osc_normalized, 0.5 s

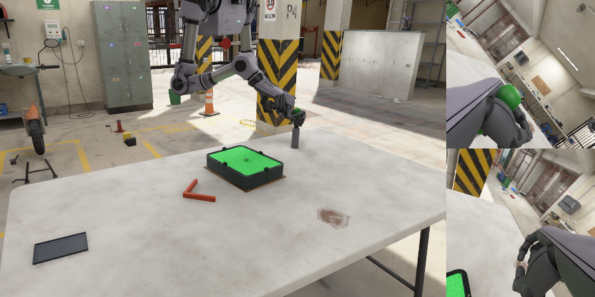R 399 -269 311, 9 2 -100, 98 17 9, 1, tips 16 35 108, 22 58 110, 5 44 74, -11 40 66, -27 38 60. L 364 153 185, 12 -99 0, -99 -12 -2, 0, tips 15 -21 123, 19 -27 114, 5 -43 76, -11 -39 74, -26 -36 72. Base. Camera 800 -1412 641, -45 82 -37, 88 48 -1

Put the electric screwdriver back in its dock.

[0.000, 0.000, 0.000, 0.000, 0.000, 0.000, 0.98, 0.000, 0.000, 0.000, 0.000, 0.000, 0.000, 0.000, 0.000, 0.000, 0.000, 0.000, 0.000, 0.000, 0.000, 0.000, 0.007, 0.006, -0.048, 0.000, 0.000, 0.000, 1.00, 0.000, 0.000, 0.000, 0.000, 0.000, 0.000, 0.000, 0.000, 0.000, 0.000, 0.000, 0.000, 0.000, 0.000, 0.000, 0.000, 0.000, 0.000]
